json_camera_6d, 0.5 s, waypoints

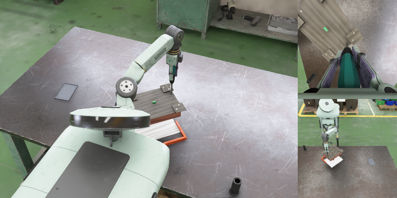R 121 -125 1772, 0 74 68, 30 -65 70, 27. Base. Camera 1448, -1 -73 -69
{"arm": {"position": [0.121, -0.125, 1.772], "rotation": [-0.954, -0.203, 0.222, 0.301, -0.647, 0.701], "gripper": 0.027}, "base": [0.000, 0.000, 0.000]}

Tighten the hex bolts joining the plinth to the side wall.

{"arm": {"position": [0.121, -0.124, 1.773], "rotation": [-1.000, -0.013, 0.024, 0.027, -0.679, 0.734], "gripper": 0.000}, "base": [0.000, 0.000, 0.000]}
